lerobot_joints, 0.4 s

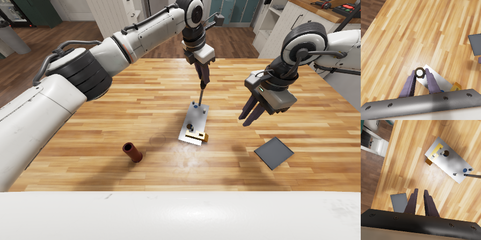R joints 107 56 -106 117 -82 85 137, 399 -241 162, 0 0 -100, 97 23 0, 20. L joints 86 -4 -72 50 77 -79 -8, 604 -106 195, 20 -33 -92, -87 -50 -1, 30. Torso joints 331. Base. Head 0 55. Camera 141 0 529, 57 0 -82, 0 -100 0
{"right_j1.pos": 107.3, "right_j2.pos": 56.2, "right_j3.pos": -105.8, "right_j4.pos": 117.4, "right_j5.pos": -82.1, "right_j6.pos": 85.0, "right_j7.pos": 136.5, "right_grip.pos": 16, "left_j1.pos": 85.9, "left_j2.pos": -4.1, "left_j3.pos": -71.7, "left_j4.pos": 50.3, "left_j5.pos": 77.5, "left_j6.pos": -79.2, "left_j7.pos": -7.8, "left_grip.pos": 23, "t1.pos": 330.9, "forward.pos": 0.0, "left.pos": 0.0, "turn_left.pos": 0.0, "pan.pos": 0.0, "tilt.pos": 55.0}

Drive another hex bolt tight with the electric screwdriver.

{"right_j1.pos": 107.2, "right_j2.pos": 56.1, "right_j3.pos": -105.8, "right_j4.pos": 117.3, "right_j5.pos": -82.0, "right_j6.pos": 85.0, "right_j7.pos": 136.4, "right_grip.pos": 16, "left_j1.pos": 85.3, "left_j2.pos": -4.2, "left_j3.pos": -71.8, "left_j4.pos": 49.8, "left_j5.pos": 77.4, "left_j6.pos": -78.6, "left_j7.pos": -8.3, "left_grip.pos": 0, "t1.pos": 330.7, "forward.pos": -0.2, "left.pos": 0.0, "turn_left.pos": 0.0, "pan.pos": 0.0, "tilt.pos": 55.0}
